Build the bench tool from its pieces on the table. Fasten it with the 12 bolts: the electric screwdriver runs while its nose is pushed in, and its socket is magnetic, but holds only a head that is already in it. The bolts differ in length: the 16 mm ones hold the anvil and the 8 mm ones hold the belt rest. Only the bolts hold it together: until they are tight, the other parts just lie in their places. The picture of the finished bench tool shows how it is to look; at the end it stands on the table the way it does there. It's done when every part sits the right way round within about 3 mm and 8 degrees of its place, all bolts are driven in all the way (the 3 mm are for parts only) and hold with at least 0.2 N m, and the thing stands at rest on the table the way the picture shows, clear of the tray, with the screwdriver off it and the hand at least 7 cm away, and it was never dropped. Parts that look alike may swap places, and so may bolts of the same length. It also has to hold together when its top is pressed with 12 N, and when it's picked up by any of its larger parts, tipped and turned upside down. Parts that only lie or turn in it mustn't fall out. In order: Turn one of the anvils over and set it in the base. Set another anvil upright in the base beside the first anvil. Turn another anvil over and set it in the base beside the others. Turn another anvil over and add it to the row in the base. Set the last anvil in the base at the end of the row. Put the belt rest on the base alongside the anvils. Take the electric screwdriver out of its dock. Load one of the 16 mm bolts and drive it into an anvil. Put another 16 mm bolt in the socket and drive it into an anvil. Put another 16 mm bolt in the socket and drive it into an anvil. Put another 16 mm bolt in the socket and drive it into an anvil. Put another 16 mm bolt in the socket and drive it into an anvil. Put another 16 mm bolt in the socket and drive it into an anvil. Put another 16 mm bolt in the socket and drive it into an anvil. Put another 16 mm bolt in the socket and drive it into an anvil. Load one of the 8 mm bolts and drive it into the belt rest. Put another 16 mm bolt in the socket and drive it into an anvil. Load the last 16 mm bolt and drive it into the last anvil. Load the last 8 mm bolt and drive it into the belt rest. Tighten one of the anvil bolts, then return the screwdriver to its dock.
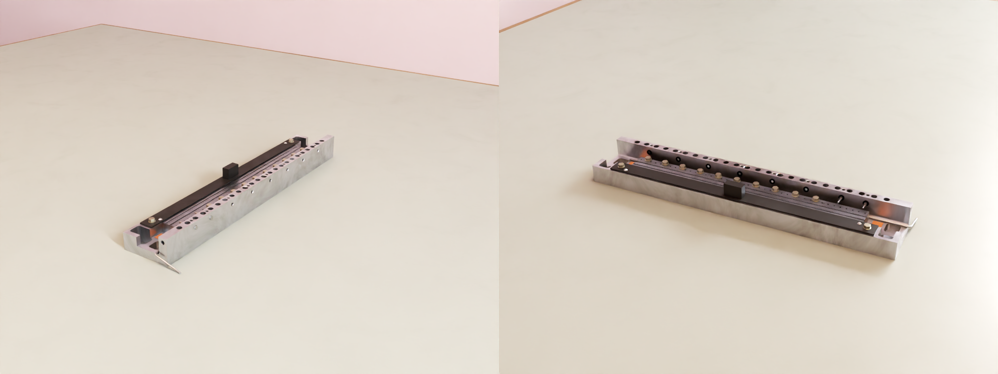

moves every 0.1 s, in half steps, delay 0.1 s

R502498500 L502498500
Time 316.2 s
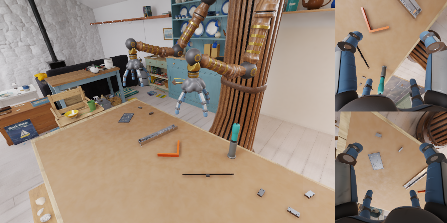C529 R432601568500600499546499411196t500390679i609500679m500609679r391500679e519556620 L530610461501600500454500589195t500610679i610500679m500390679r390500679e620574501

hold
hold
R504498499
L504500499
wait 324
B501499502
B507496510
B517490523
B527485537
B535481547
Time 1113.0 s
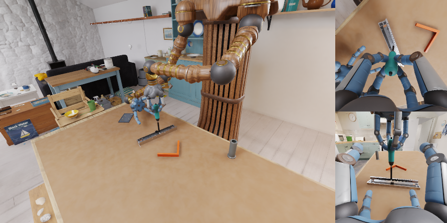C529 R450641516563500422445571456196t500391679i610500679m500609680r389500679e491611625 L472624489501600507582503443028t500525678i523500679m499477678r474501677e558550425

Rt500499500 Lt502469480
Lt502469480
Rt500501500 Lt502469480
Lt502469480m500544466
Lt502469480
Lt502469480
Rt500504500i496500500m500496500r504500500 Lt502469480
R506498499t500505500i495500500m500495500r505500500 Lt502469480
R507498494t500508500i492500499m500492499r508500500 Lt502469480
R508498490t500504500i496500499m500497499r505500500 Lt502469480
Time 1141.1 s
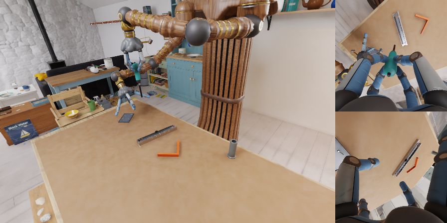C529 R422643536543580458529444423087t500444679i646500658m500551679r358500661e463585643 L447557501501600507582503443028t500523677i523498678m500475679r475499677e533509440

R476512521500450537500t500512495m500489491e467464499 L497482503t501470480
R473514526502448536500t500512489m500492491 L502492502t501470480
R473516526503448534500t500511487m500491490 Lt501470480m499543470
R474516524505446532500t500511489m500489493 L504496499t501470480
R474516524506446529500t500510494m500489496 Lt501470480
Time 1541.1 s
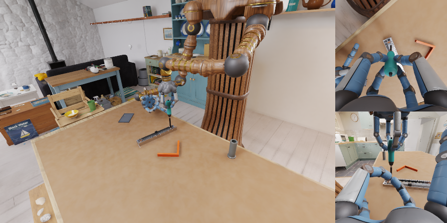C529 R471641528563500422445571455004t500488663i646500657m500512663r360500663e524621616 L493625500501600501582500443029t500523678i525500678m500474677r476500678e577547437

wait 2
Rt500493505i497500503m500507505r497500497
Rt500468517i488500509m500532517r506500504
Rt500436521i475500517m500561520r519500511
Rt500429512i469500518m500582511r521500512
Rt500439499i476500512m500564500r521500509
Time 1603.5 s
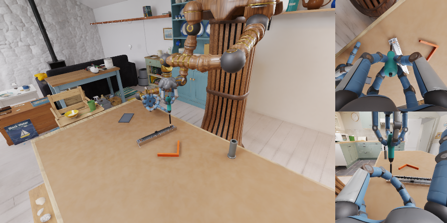C529 R471642536563500422445570455004t500489663i646500658m500512663r354500658e526622618 L494621508499600501582502443029t500523678i524499678m498474678r476501678e573542438

hold
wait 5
L504498499
L504502499
L504506499
L502508500
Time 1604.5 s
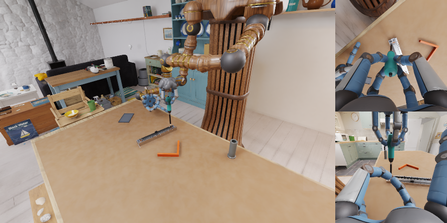C529 R471642536563500422445570455004t500489663i646500658m500512663r354500658e526622618 L494621508499600501582502443029t500523678i524499678m498474678r476501678e573542438

L502508500
L502506500
L502504498
L502502498
L502502500
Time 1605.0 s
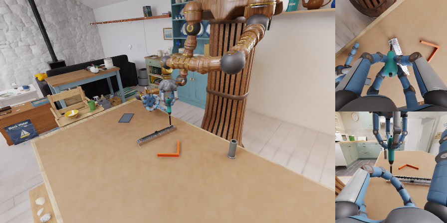C529 R471642536563500422445570455004t500489663i646500658m500512663r354500658e526622618 L494624508499600501582502443029t500523678i524499678m498474678r476501678e573544439

L502502502
L504502501
L504500501
L504500499
L504500499
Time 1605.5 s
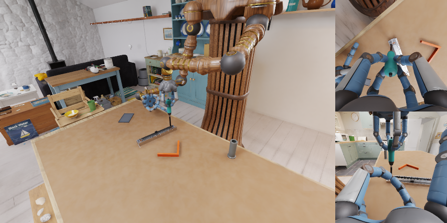C529 R471642536563500422445570455004t500489663i646500658m500512663r354500658e526622618 L494626508499600501582502443029t500523678i524499678m498474678r476501678e573545439

hold
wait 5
Rt500497502i499500501m500502502r501500501 Lr545500464
Rt500480512i492500506m500519512r507500506
Rt500453520i480500514m500547520r520500514
Rt500430517i471500518m500575516r530500518
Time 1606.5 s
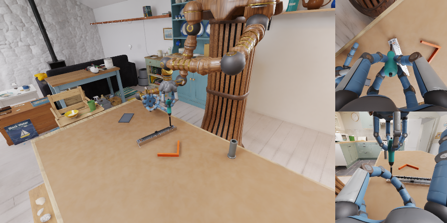C529 R471642536563500422445570455014t500483667i644500659m500516667r356500659e526622618 L494626507499600501582502443029t500523678i524499678m498474678r476501678e573545439

Rt500427504i473500515m500574505r528500515
Rt500448495i482500508m500554495
Rm500527494
Ri497500501m500511497
hold
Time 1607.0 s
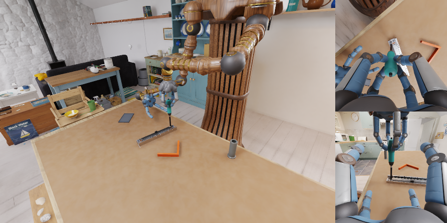C529 R471642536563500422445570455195t500392679i610500678m500606680r389500679e526622618 L494626507499600501582502443029t500523678i524499678m498474678r476501678e573545439

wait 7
Rt500504501i498500500m500498500r502500500
R504498499t500506501i495500500m500495500r506500500
R505500495t500507500i495500500m500495500r507500500
R509500492t500504500i495500500m500495500
R512498489t500504500i494500500m500494500r505500500
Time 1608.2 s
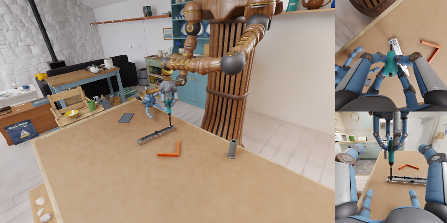C529 R471642535563500422445570455190t500396679i605500679m500605679r396500679e526622618 L494626507499600501582502443029t500523678i524499678m498474678r476501678e573545439

R514498487t500508500i490500500m500490500r509500500
R513498485t500509500i495500500m500495500r505500500
R515498483t500508500i492500500m500492500r508500500
R517498482t500506500r510500500
R517496484t500505500i490500500m500490500r511500500
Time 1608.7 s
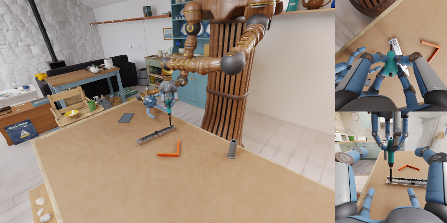C529 R474642532563500422445570455170t500406679i596500679m500596679r404500679e528623617 L494626507499600501582502443029t500523678i524499678m498474678r476501678e573545439

R517496484t500506500i489500500m500489500r511500500
R517498484t500506500i489500500m500489500r511500500
R517498484t500507500i489500500m500489500r511500500
R515498485t500507500i489500500m500489500r511500500
R515498485t500507500i489500500m500489500r511500500
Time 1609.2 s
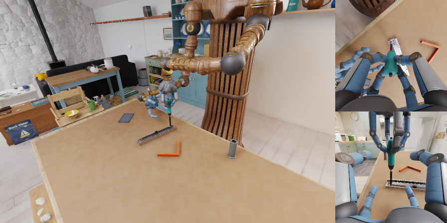C529 R478642527563500422445570455143t500417679i579500679m500579679r423500679e531623615 L494626507499600501582502443029t500523678i524499678m498474678r476501678e573545439

R517498482t500508500i488500500m500488500r512500500
R519498482t500508500i488500500m500488500r511500500 Lr545499464
R519498484t500508500i488500500m500488500r512500500
R519500484t500511500i488500500m500488500r506500500
R517500482t500512500i488500500m500488500r508500500
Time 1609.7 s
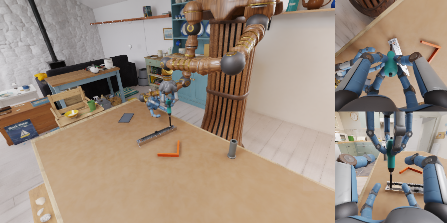C529 R482642522563500422445570455114t500429679i562500679m500562679r439500679e534624613 L494626507499600501582502443029t500523678i524499678m498474678r476501678e573545439

R517498482t500512500i494500500m500494500r507500500
R517498482t500513500i494500500m500494500r512500500
R518500480t500513500i494500500m500494500r506500500
R523500475t500512500r506500500
R528500469t500506500i494500500m500494500r504500500
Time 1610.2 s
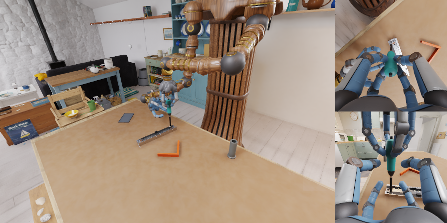C529 R486643517563500422445570455081t500449679i549500679m500549679r452500679e537624611 L494626507499600501582502443029t500523678i524499678m498474678r476501678e573545439

R530498467t500502499i497500499m500497499r504500499
R528498469t500501500i498500500m500498500
R522498477t500501500i499500500m500499500r501500500
R516498486
R509498494
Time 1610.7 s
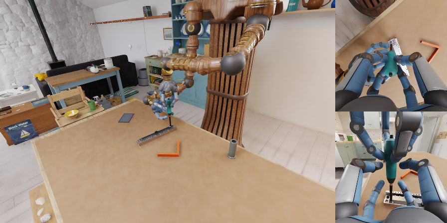C529 R492643509563500422445570455069t500456679i544500679m500544679r456500679e541625609 L494626507499600501582502443029t500523678i524499678m498474678r476501678e573545439

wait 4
Rt500501500i499500500m500499500r502500500
Rt500505500i495500500m500495500r506500500
Rt500505500i495500500m500495500
Rt500505500i495500500m500495500r506500500
Rt500505500i495500500m500495500r506500500
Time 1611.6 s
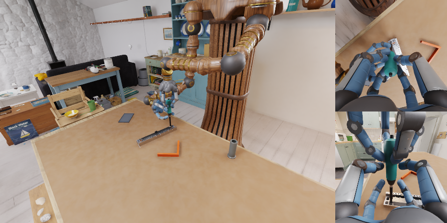C529 R493643508563500422445570455061t500460679i541500679m500540679r460500679e542625608 L494626507499600501582502443029t500523678i524499678m498474678r476501678e573545439

Rt500505500i495500500m500495500r506500500
Rt500505500i495500500m500495500r506500500
Rt500505500i495500500m500495500r506500500
Rt500505500i494500500m500495500r506500500 L502498502
Rt500500499i500500499m500495500r506500500
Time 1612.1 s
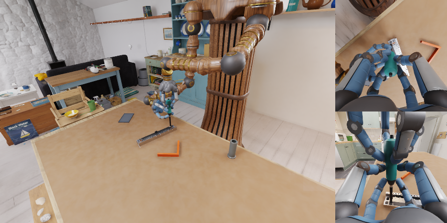C529 R493643508563500422445570455047t500467679i535500679m500533679r469500679e542625608 L494626507499600501582502443029t500523678i524499678m498474678r476501678e573545439

Rt500499499m500494499r506500499
Rt500503499i496499498m500497499r504500498
Rt500516493i476499490m500481490r520500489
Rt500527486i461500479m500466479r535501477
R502498500t500532481i454499470m499457470r544501468
Ri456498471r542501470
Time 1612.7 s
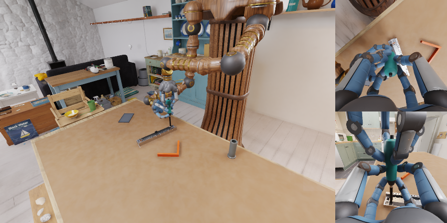C529 R494643508563500422445570455037t500471678i531502678m501528678r475499678e542625608 L494626508499600501582502443029t500523678i524499678m498474678r476501678e573545439

Ri458496472m498459471
hold
Rm498460472r541502471
Ri458495472 Lm500542470
hold
